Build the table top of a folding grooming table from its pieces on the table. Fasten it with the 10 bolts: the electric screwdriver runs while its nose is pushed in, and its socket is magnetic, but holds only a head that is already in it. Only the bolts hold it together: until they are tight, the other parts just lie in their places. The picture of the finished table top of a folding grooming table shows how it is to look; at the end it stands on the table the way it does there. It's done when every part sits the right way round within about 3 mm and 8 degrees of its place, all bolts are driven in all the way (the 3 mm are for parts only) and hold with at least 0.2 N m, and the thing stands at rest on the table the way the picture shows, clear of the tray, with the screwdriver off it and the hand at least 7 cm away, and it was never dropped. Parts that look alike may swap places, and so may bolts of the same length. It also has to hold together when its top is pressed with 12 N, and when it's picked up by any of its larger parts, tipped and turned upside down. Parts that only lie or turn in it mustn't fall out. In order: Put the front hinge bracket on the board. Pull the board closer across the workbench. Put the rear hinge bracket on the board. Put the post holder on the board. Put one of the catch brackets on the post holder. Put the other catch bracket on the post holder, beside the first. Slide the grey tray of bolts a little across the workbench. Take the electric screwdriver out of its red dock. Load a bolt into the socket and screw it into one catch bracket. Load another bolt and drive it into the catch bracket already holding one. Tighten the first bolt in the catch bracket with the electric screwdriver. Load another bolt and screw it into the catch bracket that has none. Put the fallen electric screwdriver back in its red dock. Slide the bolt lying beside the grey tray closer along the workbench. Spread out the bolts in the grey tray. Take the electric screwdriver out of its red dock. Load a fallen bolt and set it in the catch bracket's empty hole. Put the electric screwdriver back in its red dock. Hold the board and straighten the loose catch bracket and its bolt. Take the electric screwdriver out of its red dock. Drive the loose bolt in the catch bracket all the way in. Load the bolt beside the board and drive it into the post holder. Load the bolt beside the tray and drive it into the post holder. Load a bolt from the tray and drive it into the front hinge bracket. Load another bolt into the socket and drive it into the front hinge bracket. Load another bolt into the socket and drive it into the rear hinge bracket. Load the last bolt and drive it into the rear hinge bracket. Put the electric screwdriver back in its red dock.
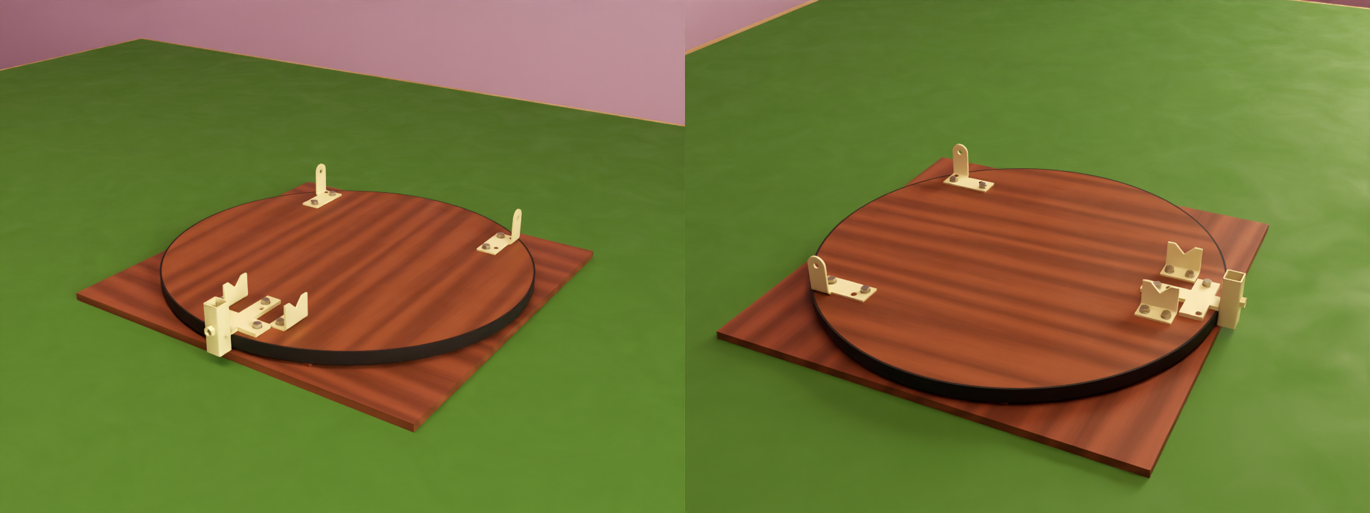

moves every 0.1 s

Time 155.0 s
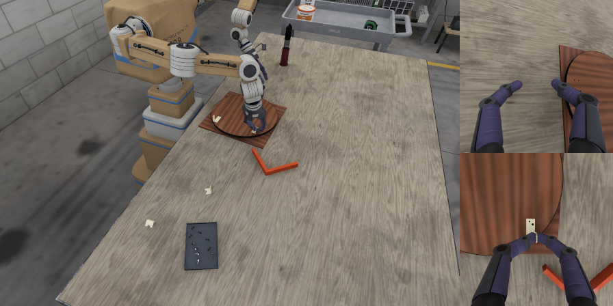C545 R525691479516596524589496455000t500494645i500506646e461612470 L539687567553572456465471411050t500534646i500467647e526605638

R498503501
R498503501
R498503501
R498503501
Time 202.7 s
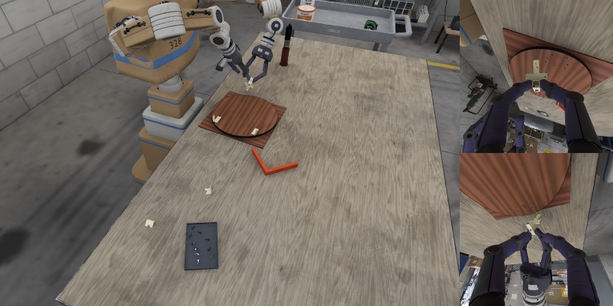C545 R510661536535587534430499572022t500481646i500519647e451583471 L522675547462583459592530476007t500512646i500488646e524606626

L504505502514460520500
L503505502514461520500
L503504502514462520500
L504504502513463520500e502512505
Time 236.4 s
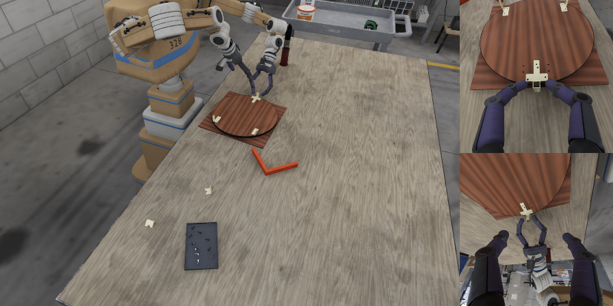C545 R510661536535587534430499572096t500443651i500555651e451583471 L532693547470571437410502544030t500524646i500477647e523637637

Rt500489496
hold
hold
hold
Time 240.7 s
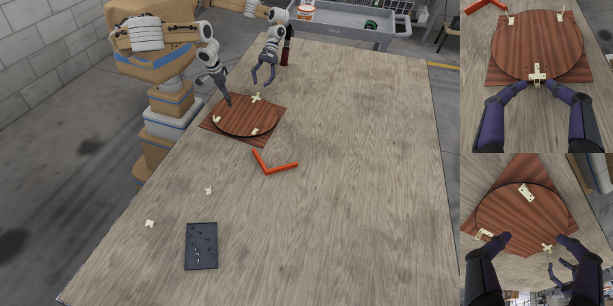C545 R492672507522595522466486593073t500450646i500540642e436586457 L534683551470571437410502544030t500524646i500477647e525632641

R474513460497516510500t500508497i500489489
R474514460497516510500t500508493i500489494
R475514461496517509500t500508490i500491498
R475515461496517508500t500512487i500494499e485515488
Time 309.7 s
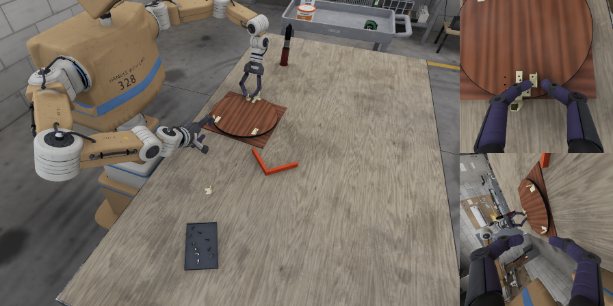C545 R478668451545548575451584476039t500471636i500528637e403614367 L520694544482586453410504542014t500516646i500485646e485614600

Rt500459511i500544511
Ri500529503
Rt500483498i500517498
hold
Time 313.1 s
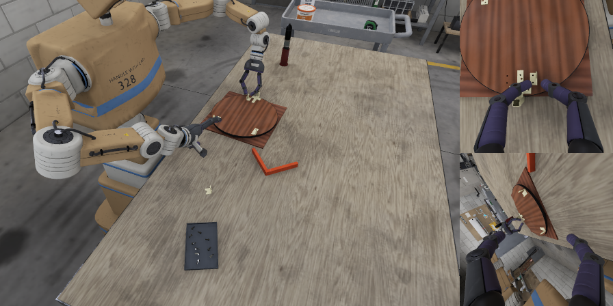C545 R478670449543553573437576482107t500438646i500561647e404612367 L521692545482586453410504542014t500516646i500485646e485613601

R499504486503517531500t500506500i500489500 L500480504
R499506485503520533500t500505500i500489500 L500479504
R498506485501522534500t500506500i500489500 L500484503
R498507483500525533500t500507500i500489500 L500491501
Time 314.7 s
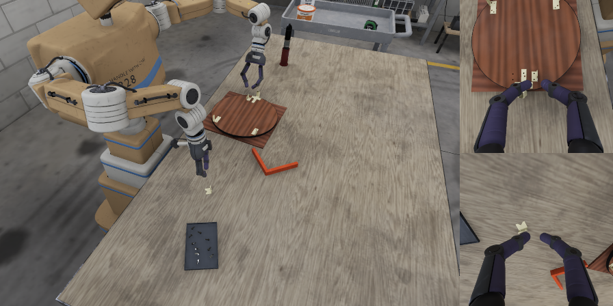C545 R478685418510599500521498598015t500481646i500513647e427598388 L521684547482586453410504542014t500516646i500485646e484609601

R497507485488538498500t500506497i500488495e515490524
R497507485487538495500t500508497i500488495e515494524
R497508485487538493500e515497526
R498508485487538490500i500497499
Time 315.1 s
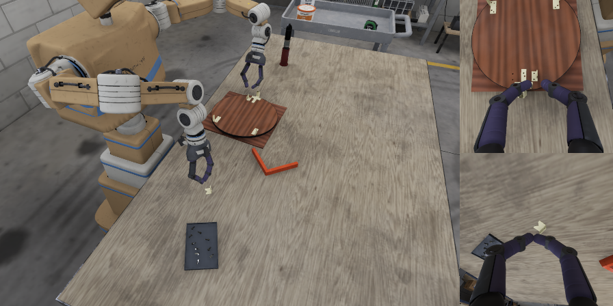C545 R477689410511596475571510570000t500488643i500502642e433595398 L521684547482586453410504542014t500516646i500485646e484609601

R498508486488536487500t500501500e514507523
R497507487489532486500i500499500e513505525
R497505489491524488500t500499502i500511504
R498503492493517491500t500499502
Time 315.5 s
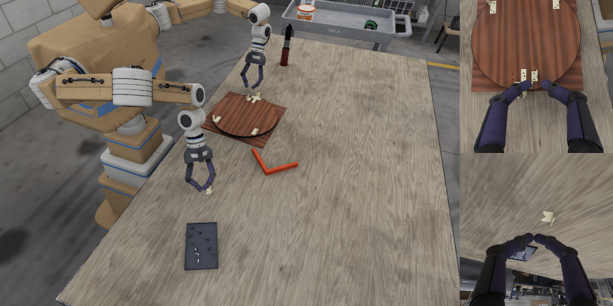C545 R477692405513589456594502533002t500487644i500506644e438597406 L521684547482586453410504542014t500516646i500485646e484610601

R498502495496510495500t500499502
R498501498498504498500
hold
hold
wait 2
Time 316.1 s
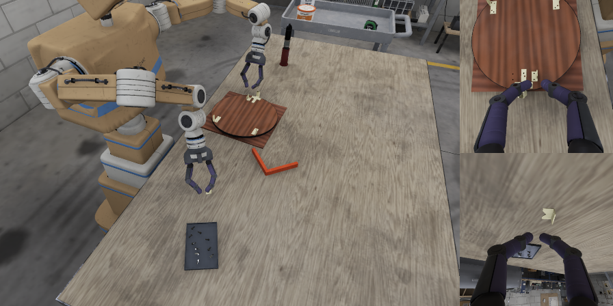C545 R477693404513587453596500527010t500486646i500513646e439599409 L521684547482586453410504542014t500516646i500485646e484609601

B500508500
B500521499
R500498503500500500500 B500530499
B499528500
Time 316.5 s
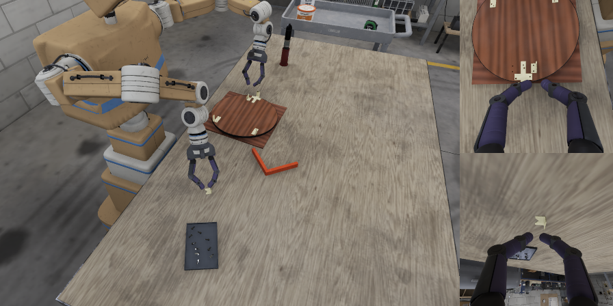C545 R478693409513587453596500527010t500486646i500513646e441599416 L523683551482587453410504543014t500516646i500485646e487610608

R499498500 B499517500
hold
hold
hold
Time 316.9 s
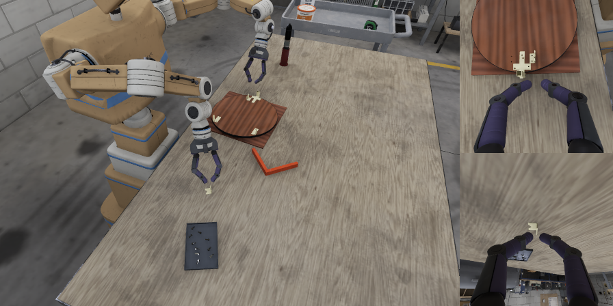C545 R481693415513587453596500526010t500486646i500513646e442599419 L526683557482586453410504543014t500516646i500485646e489609612

hold
hold
hold
hold
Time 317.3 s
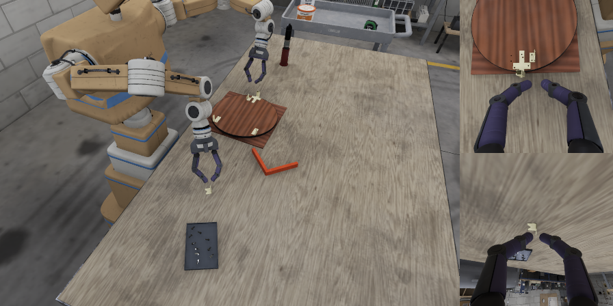C545 R481692415513587453596500527010t500486646i500513646e443599420 L526684558482586453410504543014t500516646i500485646e489610613

hold
hold
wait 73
R499500499
R500503496
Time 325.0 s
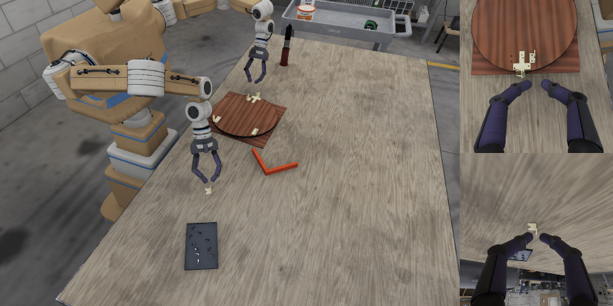C545 R481693415513587453596500527010t500486646i500513646e443599420 L526684558482586453410504543014t500516646i500485646e489609613

R500506494
R501508493
R501509494
R500508495
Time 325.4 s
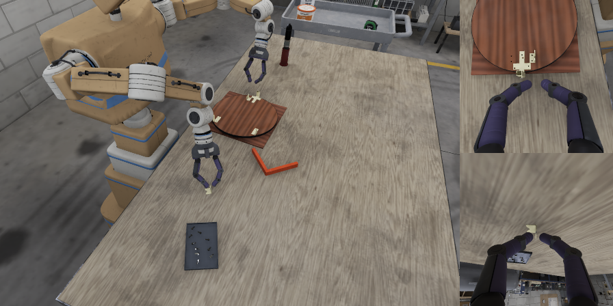C545 R482696413513587453596500526010t500486646i500513646e443602419 L526684558482586453410504543014t500516646i500485646e489610613

R500507495
R499505496
R499503498
R499501499
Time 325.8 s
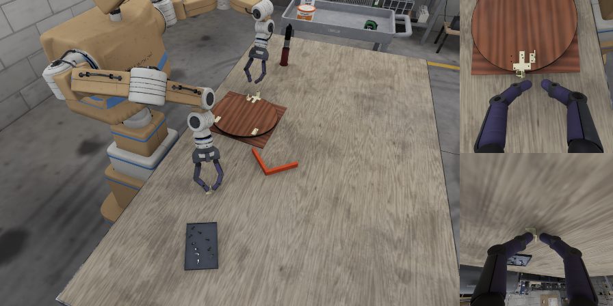C545 R482699411513587453596500526009t500487646i500513646e443604418 L526683558482586453410504543014t500516646i500485646e489609613

hold
hold
Rt500504500i500496500
R499500499501500499500
Ri500496500
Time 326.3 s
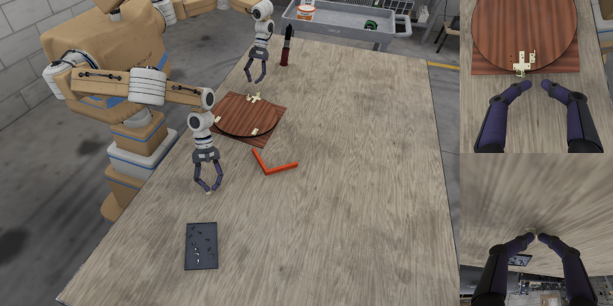C545 R482699411513588453596500526004t500489646i500510646e443604418 L526684558482586453410504543014t500516646i500485646e489610612

R499501500t500504500i500496500
Rt500504500i500496500
Ri500496500
Rt500504500i500501500
Rt500502499i500494498
Rt500506497i500488494
Rt500509495i500483491
Ri500485492
Rt500509496i500485493
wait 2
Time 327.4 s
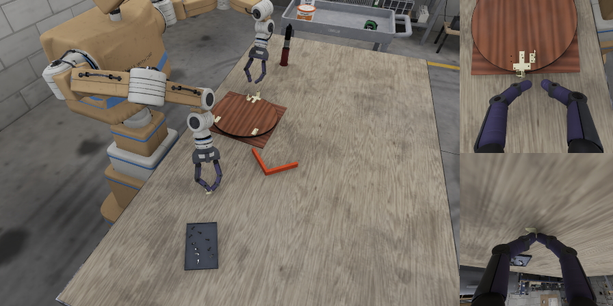C545 R482699411513587453596500526000t500493645i500506646e443604418 L526684558482586453410504543014t500516646i500485646e489610612

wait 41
R499497501
R498492501501500500500
R498487500503501499500i500486493
R498485500506502497500
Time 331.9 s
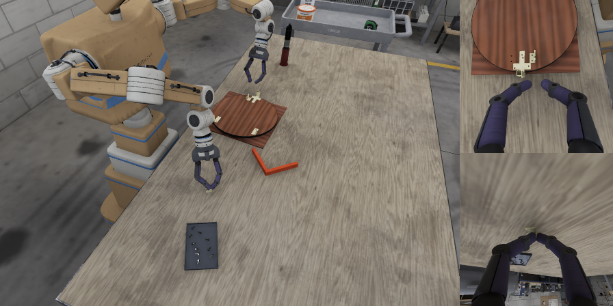C545 R482697411513588454596499526000t500493645i500506646e442602416 L526684558482586453410504543014t500516646i500485646e489610612

R496487500511503495500
R495489501516504494500
R495493502520505493500
R494496503523506492500e467500458
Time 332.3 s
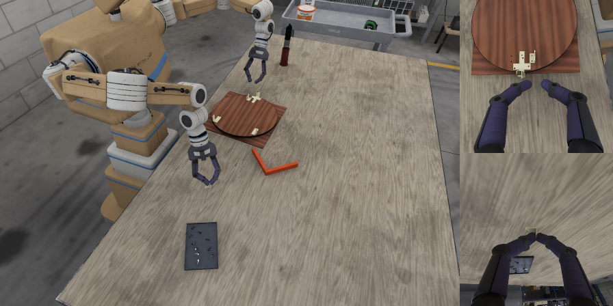C545 R481692412519595474597485519000t500493645i500506646e433598402 L526683558482586453410504543014t500516646i500485646e489609613

R493498503525507492500
R494499503526507493500
R494499503527507495500
R494499503527507496500
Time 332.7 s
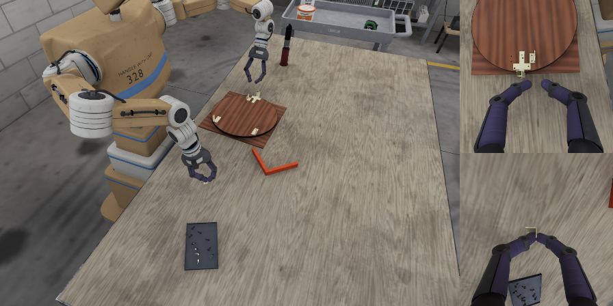C545 R479692415527596509596473499000t500493645i500506646e417602385 L526683558482586453410504543014t500516646i500485646e489610613

R494499503527507497500
R494500502527506498500e472519483
R494501503527506499500
R494501503528506500500
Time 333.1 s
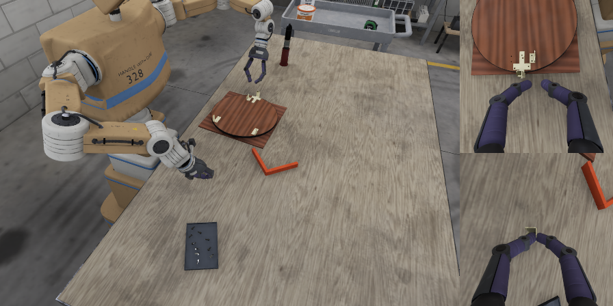C545 R477692416532587538595474481000t500493645i500506646e404610376 L526683558482586453410504543014t500516646i500485646e489610613

R495501503527505501500
R494501503527504501500
R495503503525503502500
R495505503523502503500
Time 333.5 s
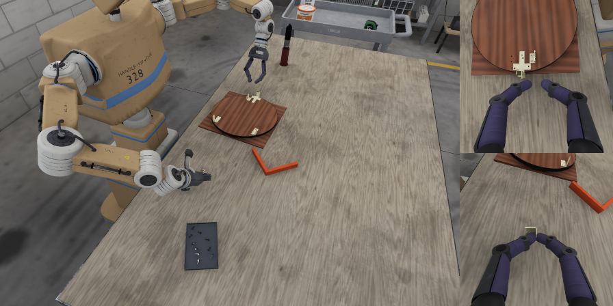C545 R475693418533564570593489466000t500493645i500506646e399620375 L526683558482586453410504543014t500516646i500485646e489610612

R497507503518502502500
R498510502512501501500
R498511502507500501500
R498508502
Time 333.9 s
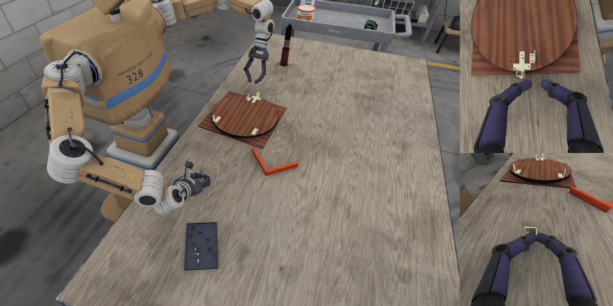C545 R474696420532550580593499463000t500493645i500506646e401628376 L526683557482586453410504543014t500516646i500485646e489610612

R498504501501501500500
hold
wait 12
Rt500510495
hold
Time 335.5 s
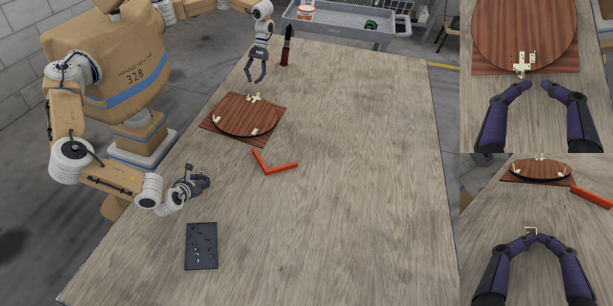C545 R474698420533549581593500463000t500493645i500506646e400629376 L526683558482586453410504543014t500516646i500485646e489610612

hold
Rt500509496
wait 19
R499499500
R499501500500501499500
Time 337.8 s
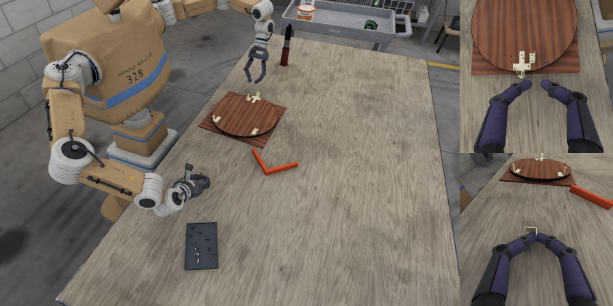C545 R474698420533549581593499462000t500493645i500506646e401629376 L526683558482586453410504543014t500516646i500485646e489610612

R499503500501502497500
R499503500
R498502500500501499500
R498501501
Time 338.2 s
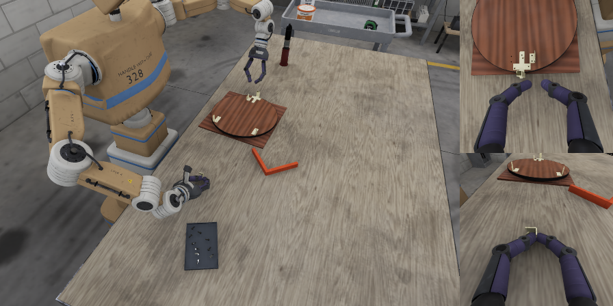C545 R474700420536548580592498461000t500493645i500506646e399631376 L526683557482586453410504543014t500516646i500485646e489610612

R499501500
hold
hold
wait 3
Rt500507497i500490496
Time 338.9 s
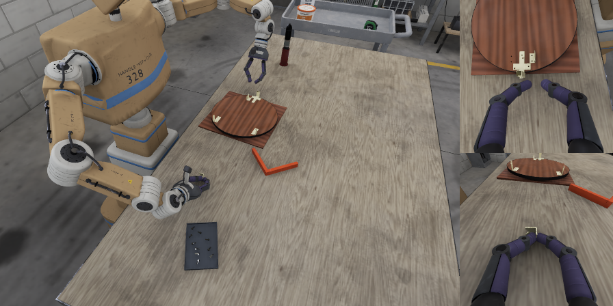C545 R474701420536548580592498461000t500493645i500506646e399631376 L526683558482586453410504543014t500516646i500485646e489610612

Rt500502499i500496499
Rt500499500i500501500
Rt500497500i500503500
R499499501t500495500i500505500
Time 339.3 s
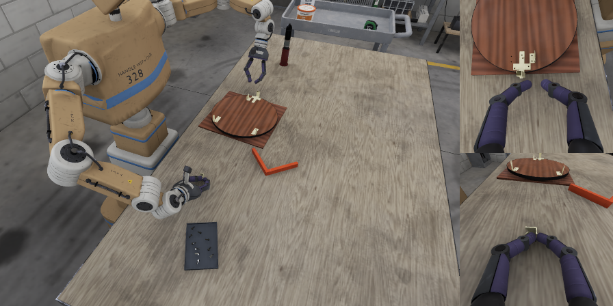C545 R474701420536548580592497461000t500491645i500507646e399631376 L526683557482586453410504543014t500516646i500485646e489610612

Rt500489500i500511500
Rt500491500
Rt500495500i500507500
hold
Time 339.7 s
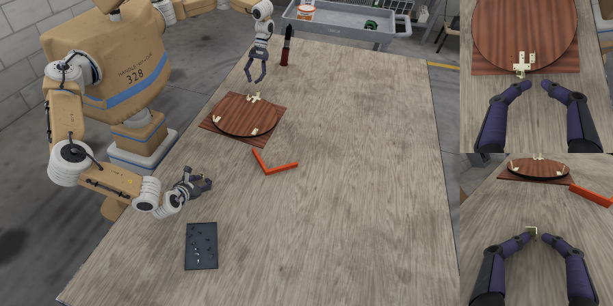C545 R474701420536548580592498461019t500482645i500517646e399631376 L526683557482586453410504543014t500516646i500485646e489610612

Rt500500501
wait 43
R499498500
R498495498
R497491496
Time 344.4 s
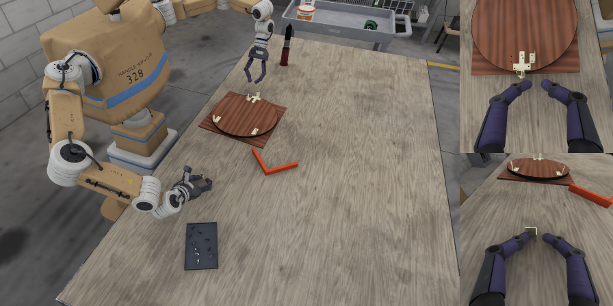C545 R474700419536548580592497460020t500482646i500518646e399631376 L526683558482586453410504543014t500516646i500485646e489610612

R496486494499498498500
R495483492497496496500t500502500i500498500
R495482492494492491500t500504498i500495498
R495484495490487486500t500508497i500489496
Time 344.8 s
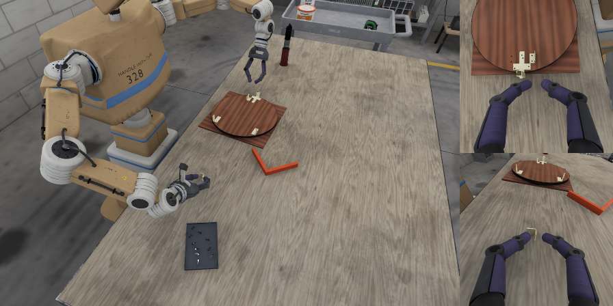C545 R473695416535549580593492464018t500483646i500517646e397626375 L526683557482586453410504543014t500516646i500485646e489610612

R497487498486481480500t500511496i500484494e511479501
R498492502484476477500
R499495504482473474500t500506498
R499498505482472474500t500495503i500508504
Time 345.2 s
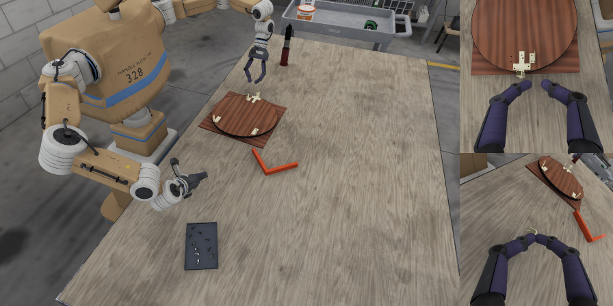C545 R472691416527556579591458499000t500492643i500505642e401618375 L526683558482586453410504543014t500516646i500485646e489609612

R499497505482470473500i500508505
R499497505482469473500e514488505
R499498504482469475500e512492505
R499498504483469475500
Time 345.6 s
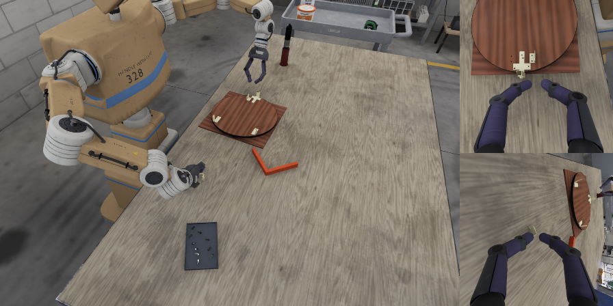C545 R472690418517568571550432553009t500487646i500512647e406612377 L526684557482586453410504543014t500516646i500485646e489610613

R499497505483467476500t500499500i500501500e512489506
R499496505483467477500
R499497505484466478500e512491507
R499497505485465478500
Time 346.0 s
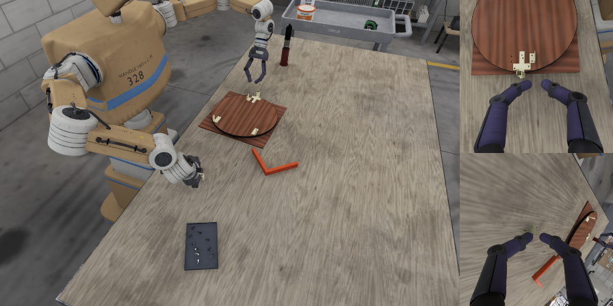C545 R472689420511579560492441580010t500486646i500513647e409607379 L526683558482586453410504543014t500516646i500485646e489610613

R498498504485465480500e511491507
R499497504485465481500
R498498505485464481500e510491507
R498499505485464482500
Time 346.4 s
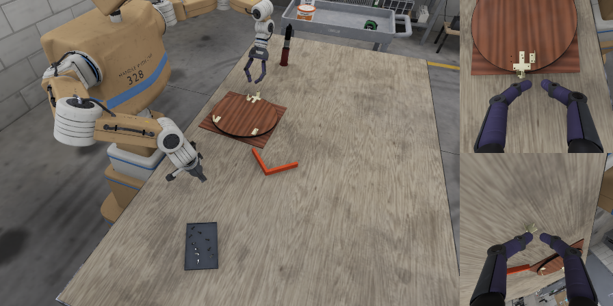C545 R471689422508588546436469570010t500486646i500513647e412602382 L526684558482586453410504543014t500516646i500485646e489610613

R498498505484463483500e510491508
R498498505484463485500e510494507
R498498505485462486500
R498498505484461487500
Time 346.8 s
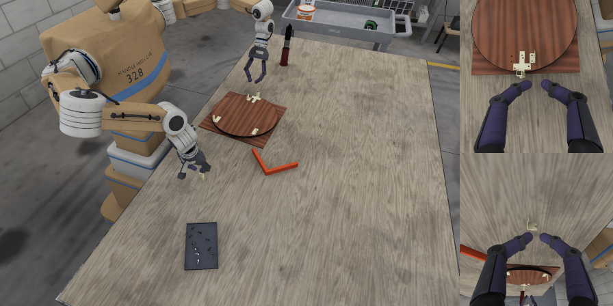C545 R470689424509595530403501526010t500486646i500513647e416598385 L526683558482586453410504543014t500516646i500485646e489609612

R498498504484461488500e510492510
R498498504484461489500
R498498504483461490500
R498498504483461491500
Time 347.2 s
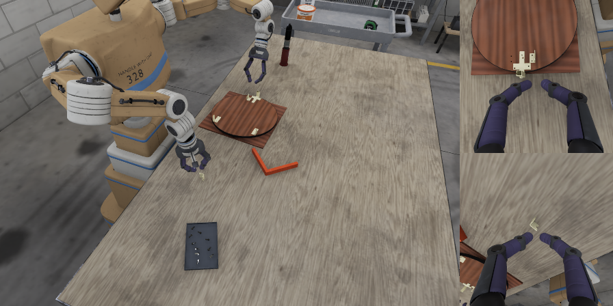C545 R470689425513598514405516473010t500486646i500513647e419594389 L526684558482586453410504543014t500516646i500485646e489610613

R498498504483462493500
R498499504483464494500e512495512
R497499503484466495500
R497499503486470496500
